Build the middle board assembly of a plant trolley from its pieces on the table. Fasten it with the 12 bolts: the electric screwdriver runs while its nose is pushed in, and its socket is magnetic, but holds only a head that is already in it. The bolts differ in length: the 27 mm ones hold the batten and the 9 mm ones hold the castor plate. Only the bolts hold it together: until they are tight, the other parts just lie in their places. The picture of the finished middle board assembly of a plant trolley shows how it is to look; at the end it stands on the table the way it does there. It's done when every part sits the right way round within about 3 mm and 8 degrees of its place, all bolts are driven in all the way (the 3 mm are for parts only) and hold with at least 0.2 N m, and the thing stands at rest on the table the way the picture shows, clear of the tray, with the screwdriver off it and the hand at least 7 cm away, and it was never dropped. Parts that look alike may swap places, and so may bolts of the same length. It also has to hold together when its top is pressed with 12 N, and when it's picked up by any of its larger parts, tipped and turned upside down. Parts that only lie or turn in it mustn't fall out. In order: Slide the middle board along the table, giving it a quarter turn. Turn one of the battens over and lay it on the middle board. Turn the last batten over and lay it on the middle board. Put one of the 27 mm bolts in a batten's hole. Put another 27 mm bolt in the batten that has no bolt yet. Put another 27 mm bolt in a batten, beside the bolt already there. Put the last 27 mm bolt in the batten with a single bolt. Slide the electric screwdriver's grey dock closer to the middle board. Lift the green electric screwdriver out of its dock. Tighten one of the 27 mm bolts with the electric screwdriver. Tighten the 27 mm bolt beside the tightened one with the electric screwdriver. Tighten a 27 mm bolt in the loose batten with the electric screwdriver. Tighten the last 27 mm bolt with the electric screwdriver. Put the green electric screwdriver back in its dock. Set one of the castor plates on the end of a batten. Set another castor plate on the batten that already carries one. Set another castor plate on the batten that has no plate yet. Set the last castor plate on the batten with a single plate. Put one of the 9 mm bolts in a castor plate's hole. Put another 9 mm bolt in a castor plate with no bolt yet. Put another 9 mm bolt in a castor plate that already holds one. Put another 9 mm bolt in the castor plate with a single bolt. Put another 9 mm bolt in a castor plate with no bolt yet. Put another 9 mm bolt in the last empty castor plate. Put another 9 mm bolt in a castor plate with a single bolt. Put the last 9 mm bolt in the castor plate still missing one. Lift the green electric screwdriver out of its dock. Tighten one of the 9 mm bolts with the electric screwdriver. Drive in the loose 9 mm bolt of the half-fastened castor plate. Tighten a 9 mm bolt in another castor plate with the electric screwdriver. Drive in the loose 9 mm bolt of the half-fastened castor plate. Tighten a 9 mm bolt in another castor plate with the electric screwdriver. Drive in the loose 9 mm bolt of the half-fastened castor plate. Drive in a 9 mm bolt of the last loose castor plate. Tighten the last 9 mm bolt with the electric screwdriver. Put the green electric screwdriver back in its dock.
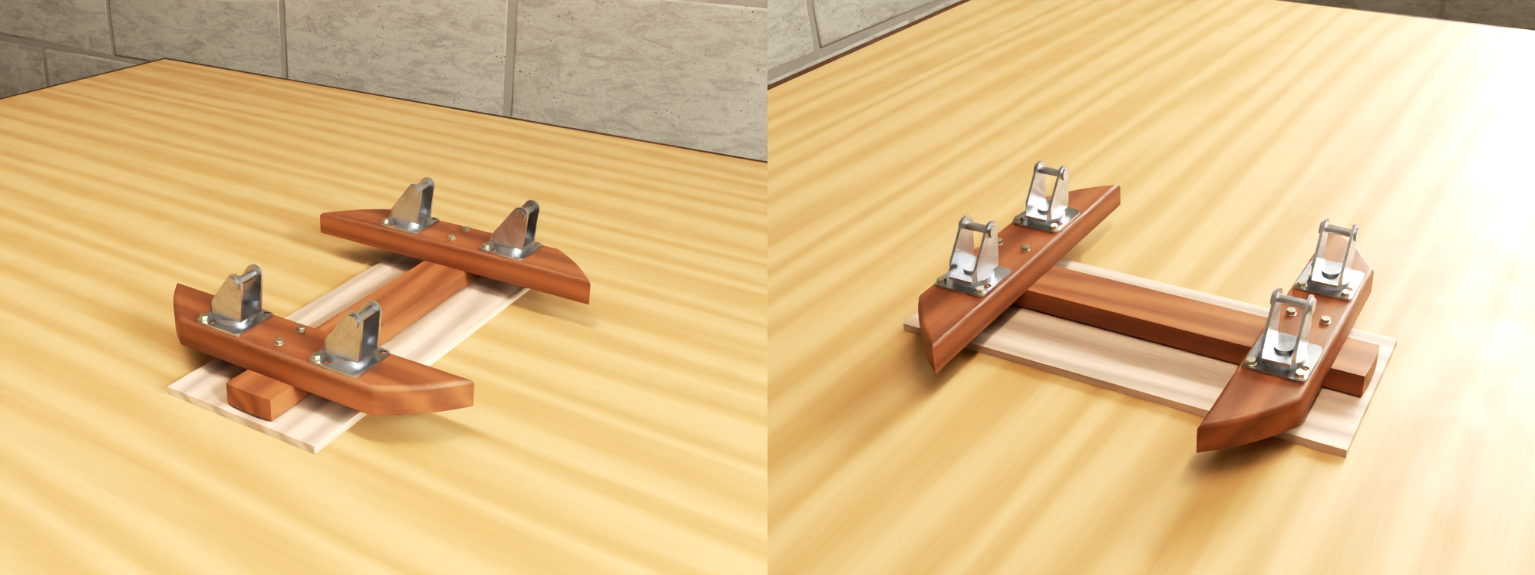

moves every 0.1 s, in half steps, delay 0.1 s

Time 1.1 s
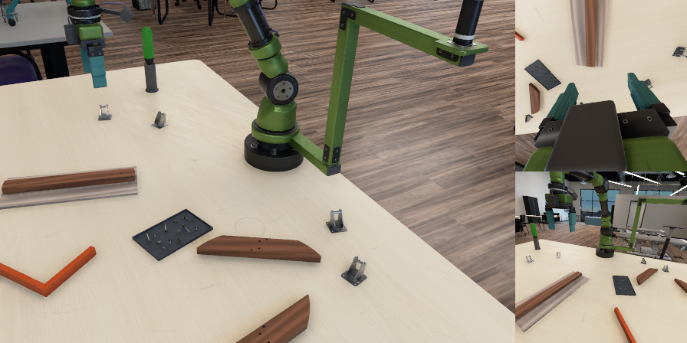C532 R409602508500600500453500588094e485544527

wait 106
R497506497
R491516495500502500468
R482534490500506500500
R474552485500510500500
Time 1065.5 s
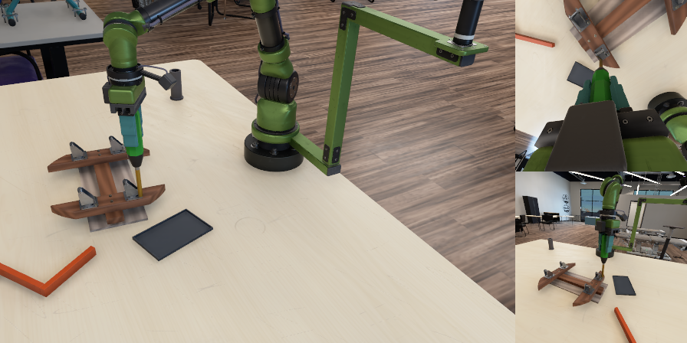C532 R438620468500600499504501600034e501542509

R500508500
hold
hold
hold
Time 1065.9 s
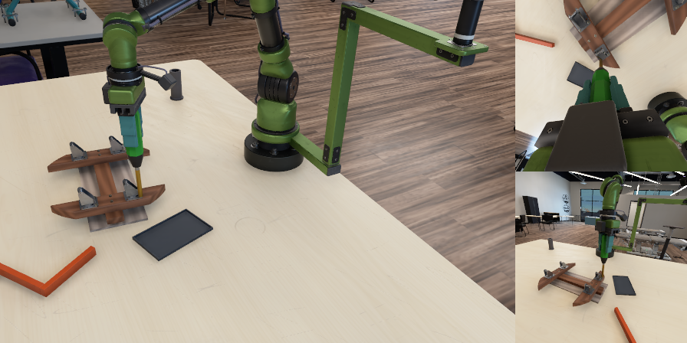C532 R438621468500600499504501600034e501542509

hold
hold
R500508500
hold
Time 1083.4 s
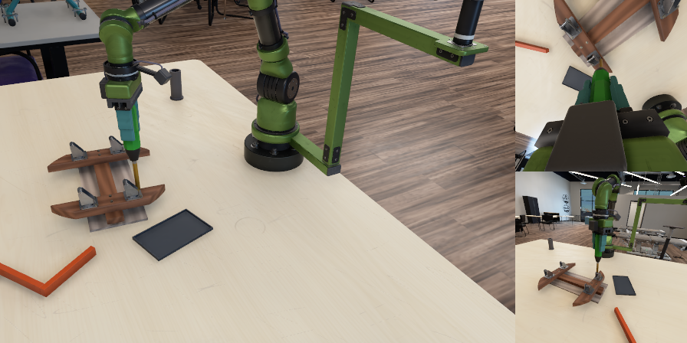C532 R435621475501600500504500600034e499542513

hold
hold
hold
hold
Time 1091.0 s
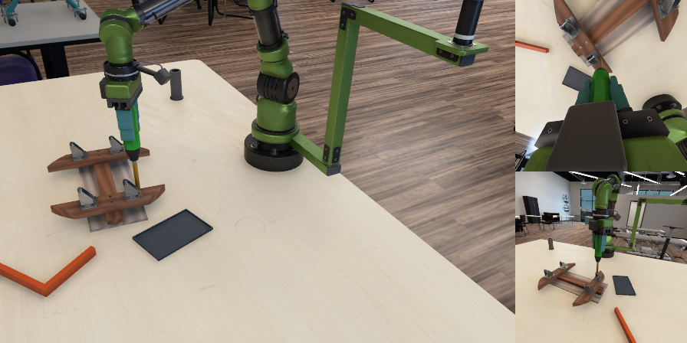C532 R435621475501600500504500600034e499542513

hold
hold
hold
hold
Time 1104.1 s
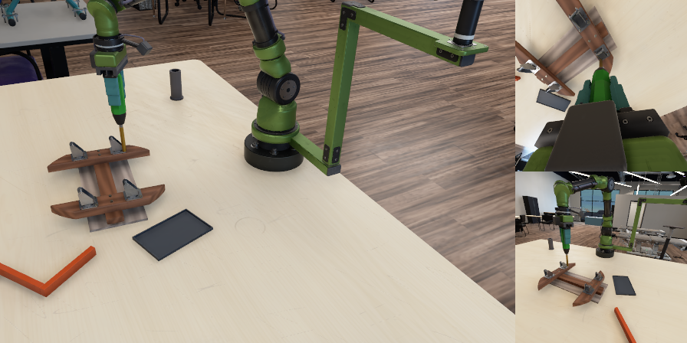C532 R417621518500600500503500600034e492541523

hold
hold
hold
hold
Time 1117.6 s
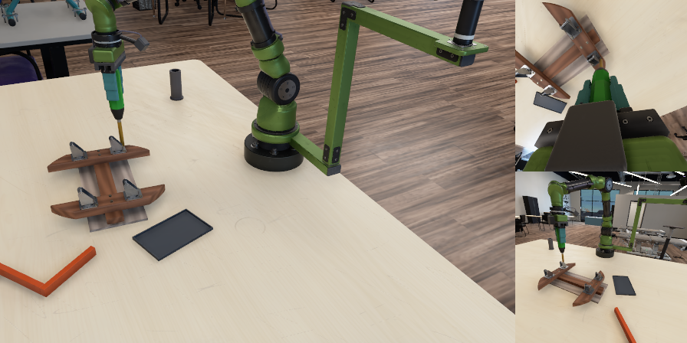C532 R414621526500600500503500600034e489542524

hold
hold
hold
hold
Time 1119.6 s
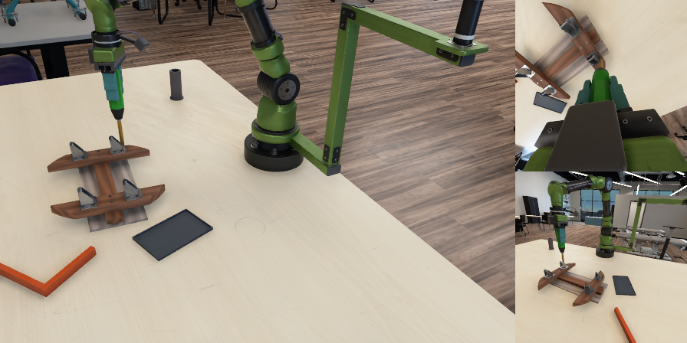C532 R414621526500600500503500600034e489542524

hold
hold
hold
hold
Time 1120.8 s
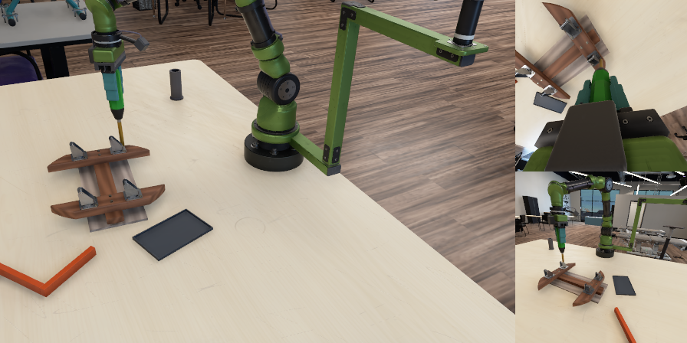C532 R414621526500600500503500600034e489542524

hold
hold
hold
hold
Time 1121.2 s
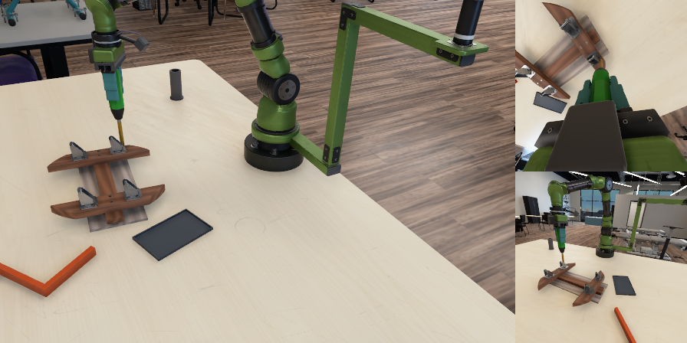C532 R414621526500600500503500600034e489542524

hold
hold
hold
hold
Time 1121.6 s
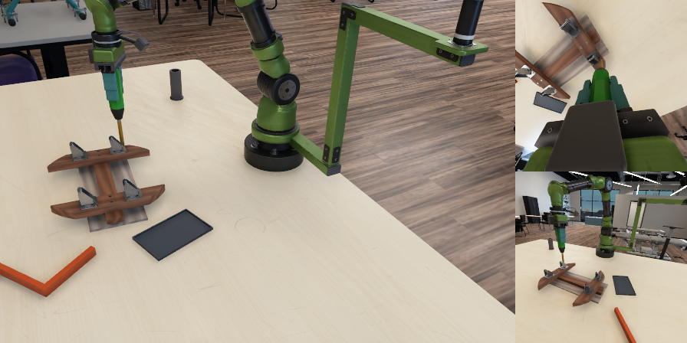C532 R414621526500600500504500600034e489542524

hold
hold
hold
hold
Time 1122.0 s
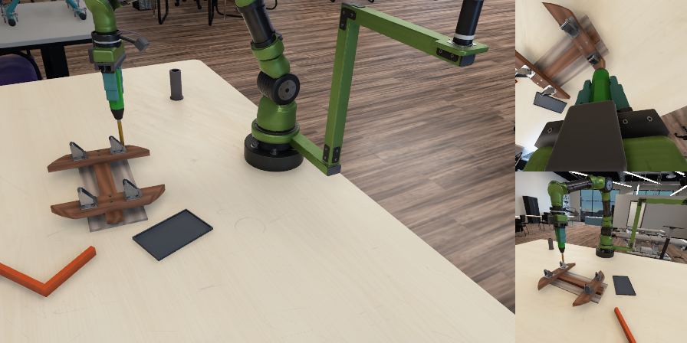C532 R414621526500600500504500600034e489542524

hold
hold
hold
hold
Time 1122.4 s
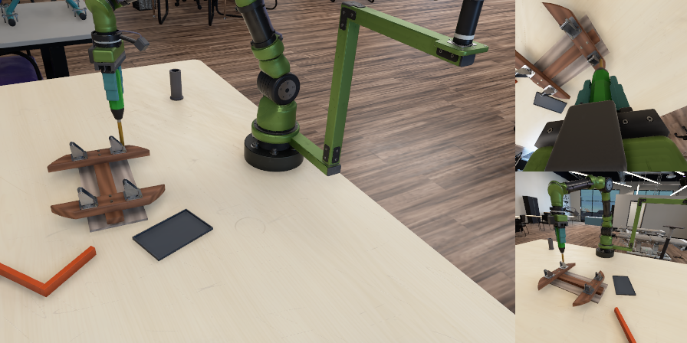C532 R414621526500600500504500600034e489542524

hold
hold
hold
hold
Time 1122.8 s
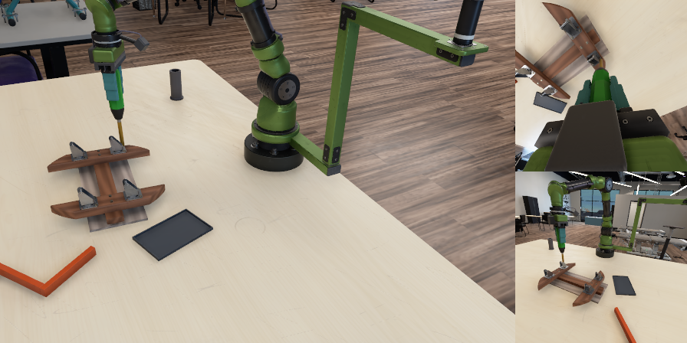C532 R414621526500600500504500600034e489542524

hold
hold
hold
hold
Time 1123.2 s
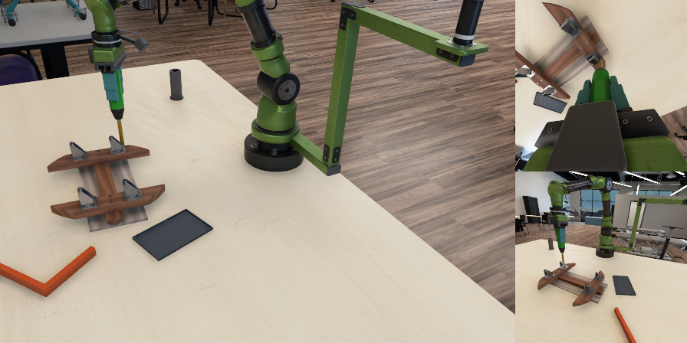C532 R414621526500600500504500600034e489542524

hold
hold
hold
hold
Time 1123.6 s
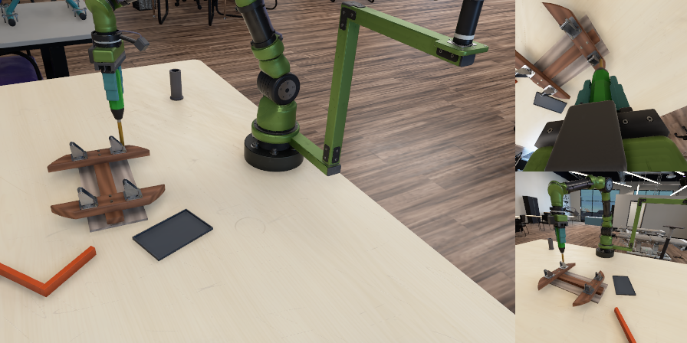C532 R414621526500600500504500600034e489542524

hold
hold
hold
hold
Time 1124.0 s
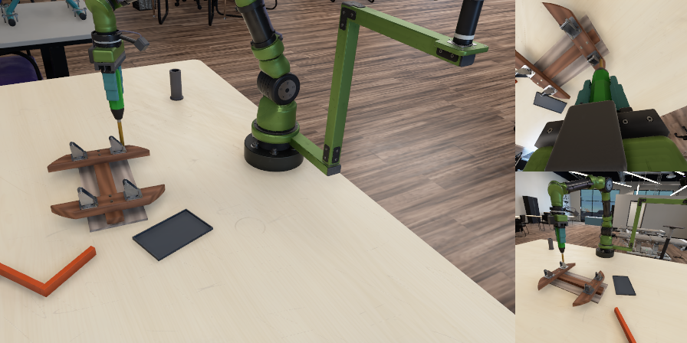C532 R414621526500600500504500600034e489542524

hold
hold
hold
hold
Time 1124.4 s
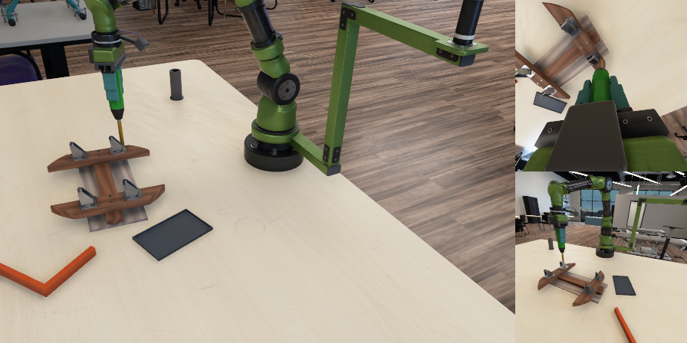C532 R414621526500600500504500600034e489542524

hold
hold
hold
hold
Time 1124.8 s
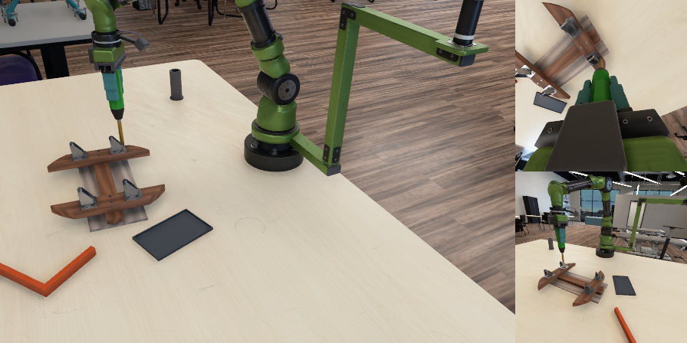C532 R414621526500600500504500600034e489542524

hold
hold
hold
hold
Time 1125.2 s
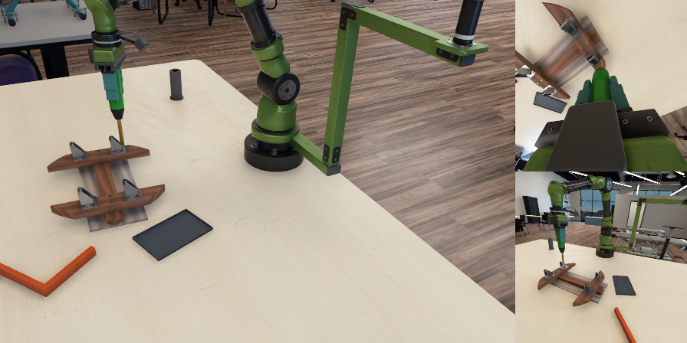C532 R414621526500600500504500600034e489542524

hold
hold
hold
hold
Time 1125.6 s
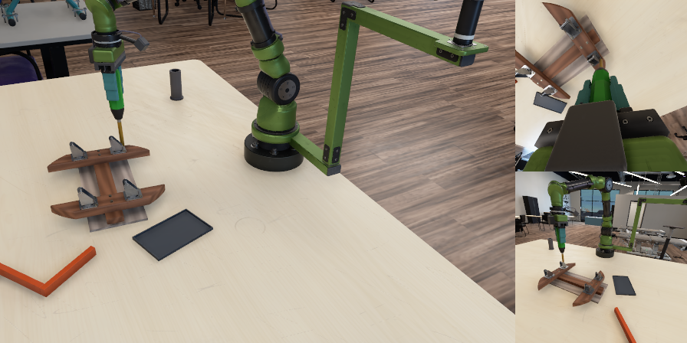C532 R414621526500600500504500600034e489542524

hold
hold
hold
hold
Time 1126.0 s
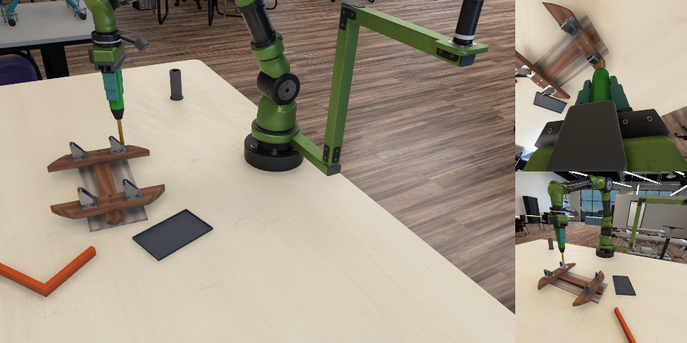C532 R414621526500600500504500600034e489542524

hold
hold
hold
hold
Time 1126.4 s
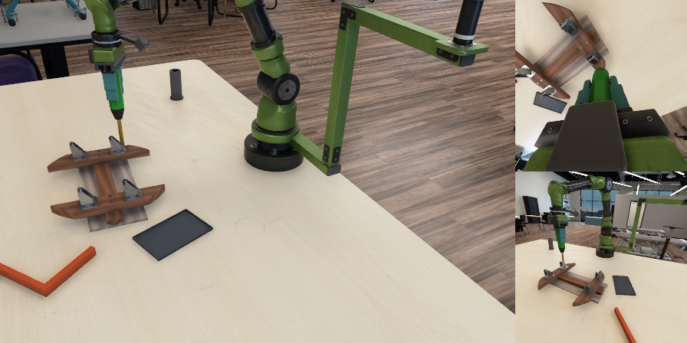C532 R414621526500600500504500600034e489542524

hold
hold
hold
hold
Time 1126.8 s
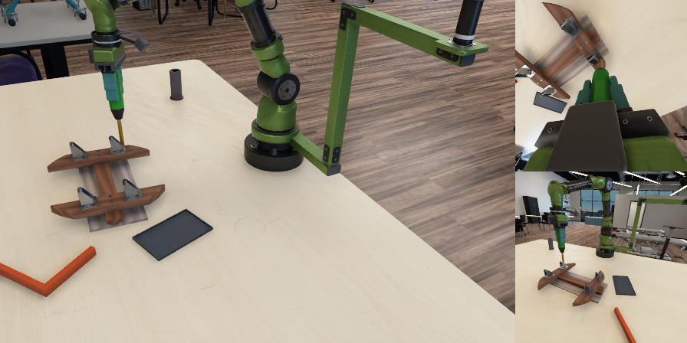C532 R414621526500600500504500600034e489542524

hold
hold
hold
hold
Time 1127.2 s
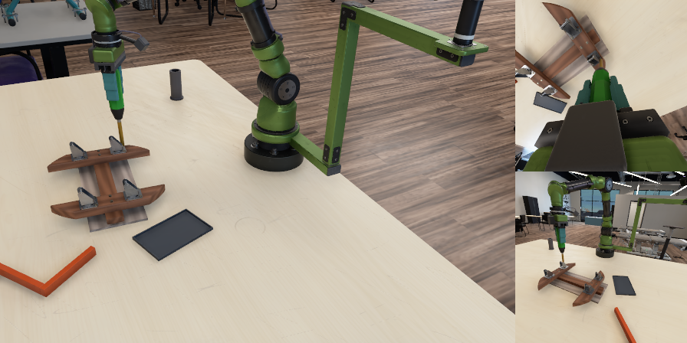C532 R414621526500600500504500600034e489542524

hold
hold
hold
hold
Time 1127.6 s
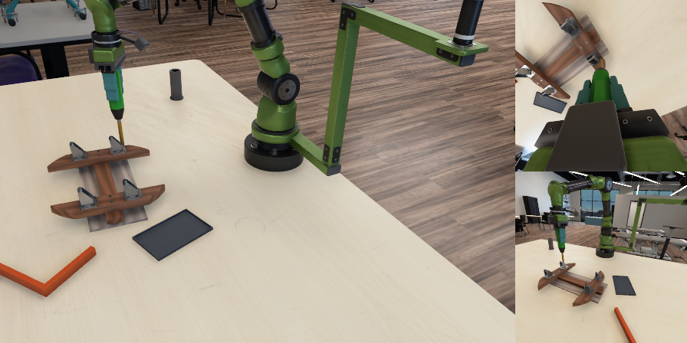C532 R414621526500600500504500600034e489542524

hold
hold
hold
hold
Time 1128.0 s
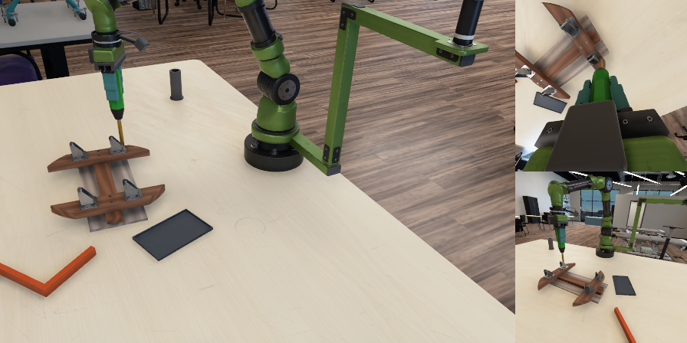C532 R414621526500600500504500600034e489542524

hold
hold
hold
hold
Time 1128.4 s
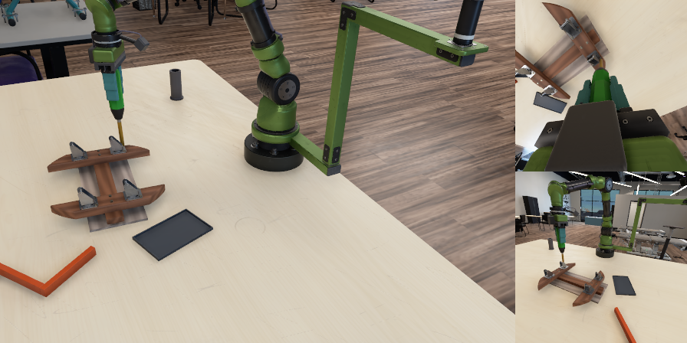C532 R414621526500600500504500600034e489542524

R500506500
R500500503498500499500
R495498512494500495500
R487502523484500488500
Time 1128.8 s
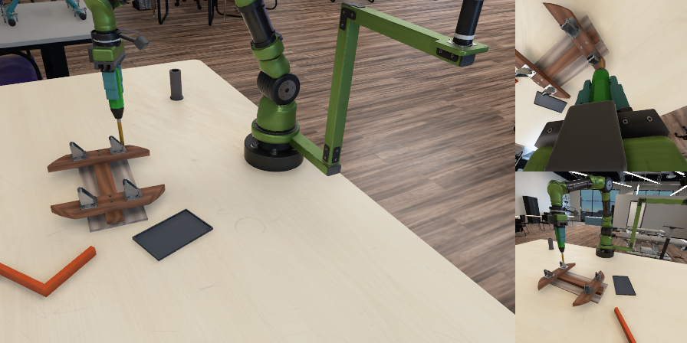C532 R414620526501600498503502600034e489542524

R479506532476502485500
R477510535475502483500
R477512533475500483500
R479514532475500483500
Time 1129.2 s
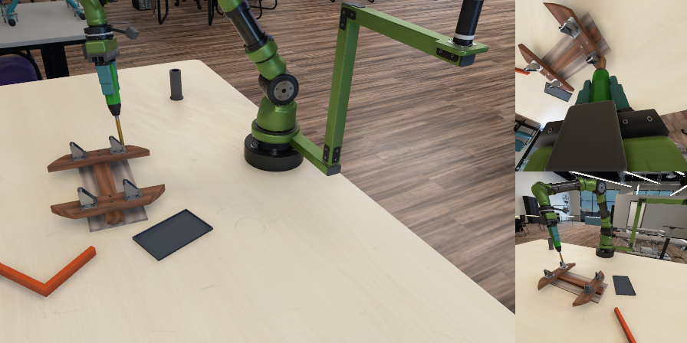C532 R410621533513597480505520598034e478547527

R481512531475500486500
R483508528477500487500
R486494525484500491500
R487470521493500496500
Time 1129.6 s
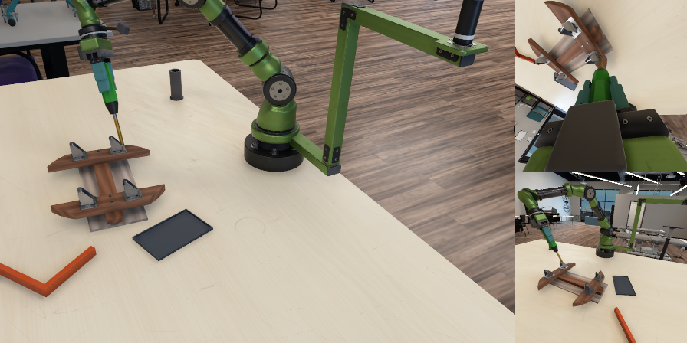C532 R406623539523590463508536593034e466556535

R490454523498502499500
R495454536503508500500
R501462554507518501500
R507472573511528502500
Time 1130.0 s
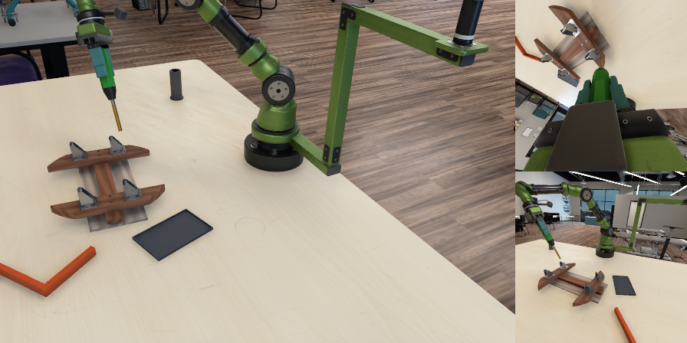C532 R404614546522590462512536593034e464558540

R514478590514536502500e515488513
R520482598516538500500
R523484601517538499500
R528484602516540500500
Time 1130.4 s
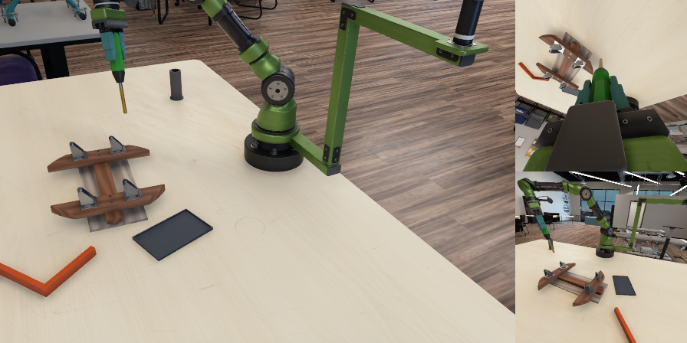C532 R408610566512594468536526589034e467555543

R529484600516540500500
R531484602514540499500
R533486601515540498500
R536486601515540498500
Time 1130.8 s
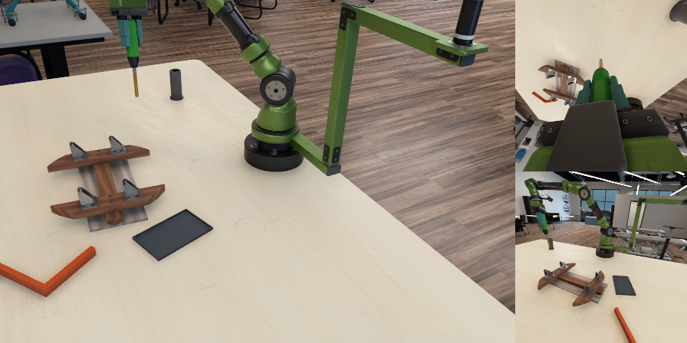C532 R414607588504597476562516576034e470554548

R538484600515540498500
R540484599514540499500
R543484599514540499500
R547484598515540498500
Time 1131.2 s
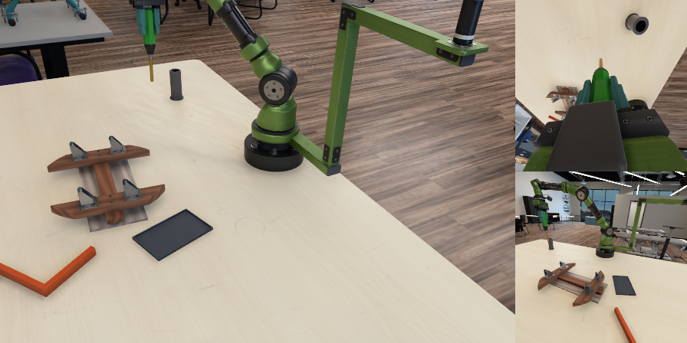C532 R423604610499599487583508555034e470555555

R548486593515538498500
R549490586515536498500
R541496568513530498500
R525506541507518498500
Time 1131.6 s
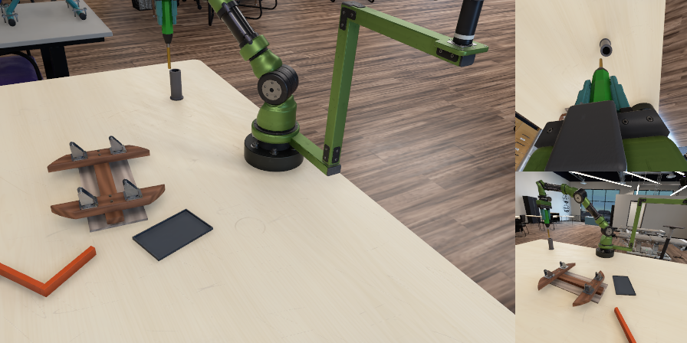C532 R434601630499600498595501530034e471557563

R511512518
R503506505500502500500
hold
hold
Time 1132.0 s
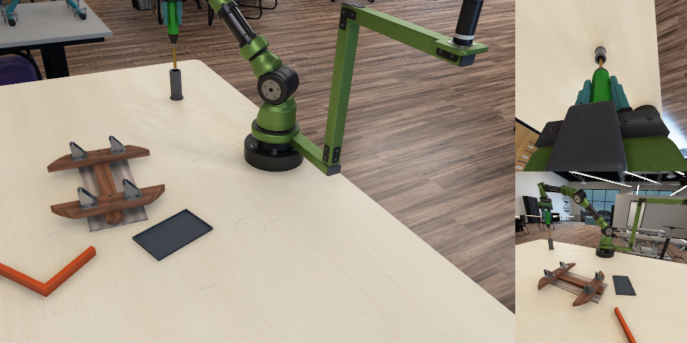C532 R436603634499600500597501524034e471559565

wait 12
R498504499e494502492
R498512499502500501500
R500524500
R502532501
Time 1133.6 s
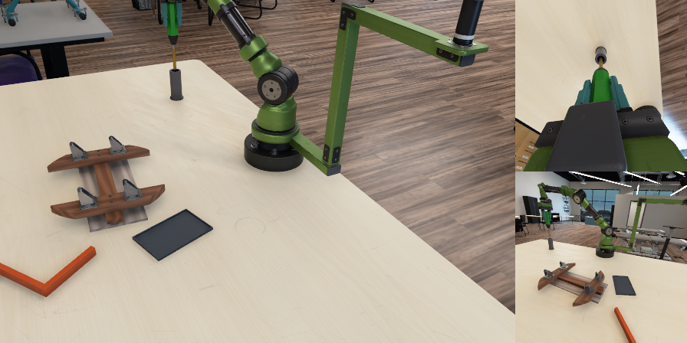C532 R436605633499600500597501524034e470559564

R500540500
R500542497
R501542498
R503540500
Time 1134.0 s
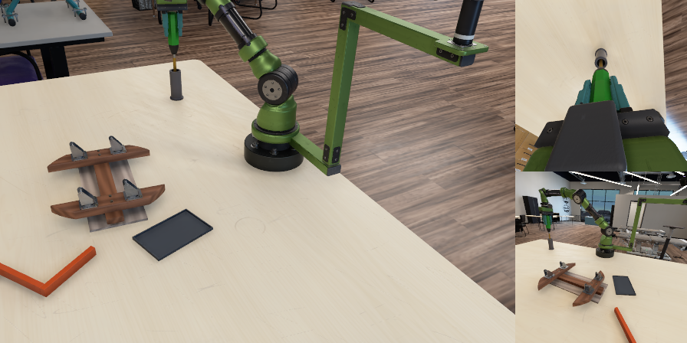C532 R436614633499600500597501524034e469559562

R500542500
R497542500
R500536500
R503528500
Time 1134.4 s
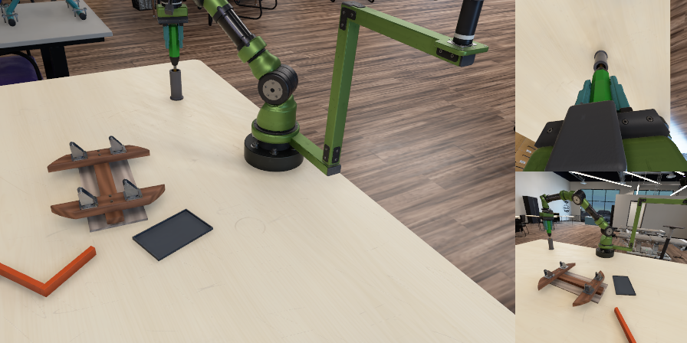C532 R436623633499600500597501524034e467560562

R500522500
R498516499
R500508500
R502504501
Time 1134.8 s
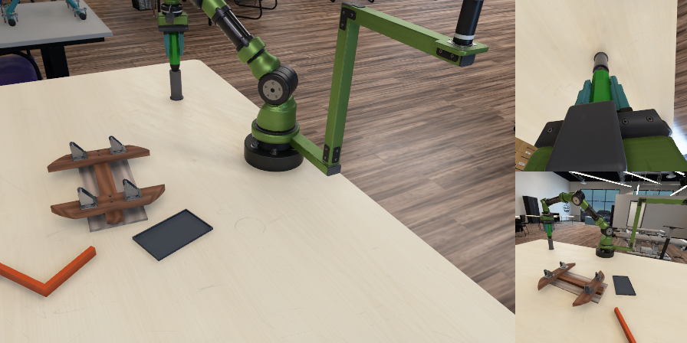C532 R436629633499600500597501524034e466561562

R502500501501500498500
hold
hold
hold
